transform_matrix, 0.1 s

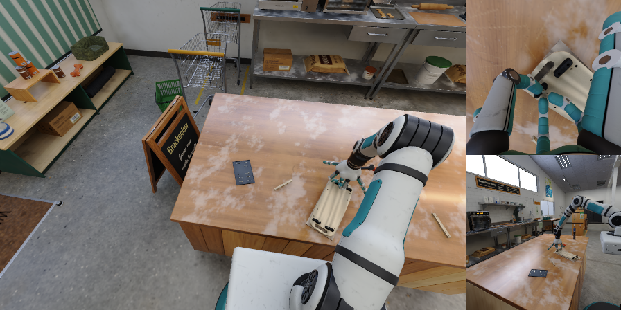R 605 -241 35, 0 0 -100, -73 68 0, 16, tips 0 -16 132, 113 -37 129, 10 13 132, -9 13 133, -113 -37 129. Base. Camera 18 196 900, 61 9 -78, 15 -99 0
matrix: -0.680 -0.733 0.004 0.605 -0.733 0.680 0.004 -0.241 -0.006 0.000 -1.000 0.035; gripper: 0.016; thumb: 0.000 -0.016 0.132; index: 0.113 -0.037 0.129; middle: 0.010 0.013 0.132; ring: -0.009 0.013 0.133; little: -0.113 -0.037 0.129
base: 0.000 0.000 0.000

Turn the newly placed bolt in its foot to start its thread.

matrix: -0.680 -0.733 0.004 0.606 -0.733 0.680 0.004 -0.241 -0.006 0.000 -1.000 0.033; gripper: 0.017; index: 0.112 -0.037 0.130; little: -0.114 -0.037 0.128
